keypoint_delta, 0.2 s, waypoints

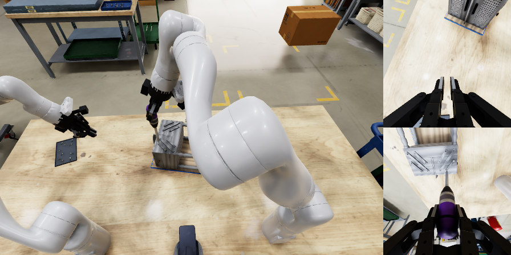R -136 484 467, -37 93 7, -19 0 -98, 33. L -442 664 519, 47 87 14, 33 -3 -94, 12. Camera 821, 0 77 63, 100 0 0

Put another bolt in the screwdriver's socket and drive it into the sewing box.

R499502500498501489503500511 L468512504477511495475511494
